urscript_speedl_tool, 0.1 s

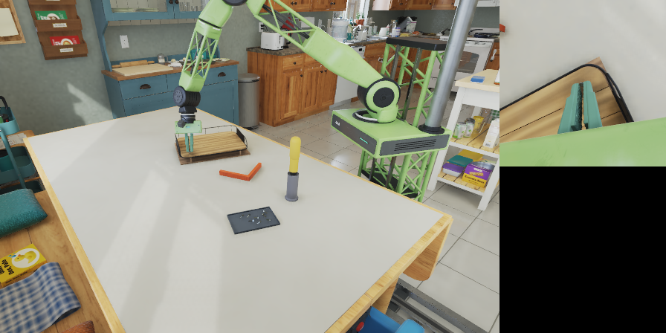R -265 564 1204, 3 94 -35, -100 0 -9, 6. Base. Camera 600, 0 47 89, 100 1 0

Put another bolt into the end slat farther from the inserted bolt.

speedl(in_tool([0.000, 0.000, 0.000, 0.00, 0.00, 0.00]), a=5)
rq_move(255)
set_base([0.000, 0.000, 0.00])
